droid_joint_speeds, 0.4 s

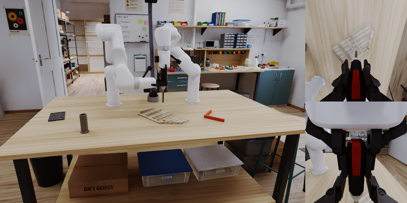R joints 23 2 -10 146 101 84 -149, 401 -14 1001, 0 100 0, 100 0 0, 46. L joints -61 -48 76 103 46 91 100, 402 -8 1046, 0 0 -100, 100 0 0, 28. Camera 1562 -283 1245, -94 17 -30, 17 98 0

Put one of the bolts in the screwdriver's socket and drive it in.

[-0.14, -0.06, -0.13, 0.07, -0.24, 0.13, 0.01, 0.90, 0.00, 0.00, 0.00, 0.00, 0.00, 0.00, 0.00, 1.00]
